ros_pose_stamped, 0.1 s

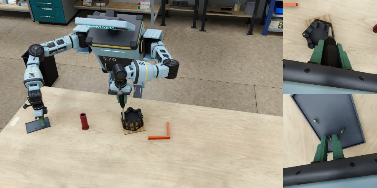R 608 -365 781, 14 6 -99, -91 -38 -15, 12. L 534 162 999, -1 0 -100, 0 -100 0, 28. Base. Camera 1744 590 2098, -75 -19 -64, -23 97 -3
right_pose: {position: {x: 0.6077, y: -0.3651, z: 0.7812}, orientation: {x: -0.831, y: 0.551, z: -0.042, w: 0.063}}
right_gripper: {position: 0.0121}
left_pose: {position: {x: 0.5343, y: 0.1617, z: 0.9986}, orientation: {x: 1.000, y: 0.001, z: -0.006, w: 0.000}}
left_gripper: {position: 0.0281}
base: {forward: 0.0000, left: 0.0000, turn_left: 0.000}

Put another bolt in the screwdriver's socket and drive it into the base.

right_pose: {position: {x: 0.6072, y: -0.3610, z: 0.7873}, orientation: {x: -0.833, y: 0.552, z: -0.016, w: 0.023}}
left_pose: {position: {x: 0.5341, y: 0.1617, z: 0.9992}, orientation: {x: 1.000, y: 0.001, z: -0.006, w: -0.001}}
left_gripper: {position: 0.0000}
base: {forward: 0.0000, left: -0.0001, turn_left: 0.000}
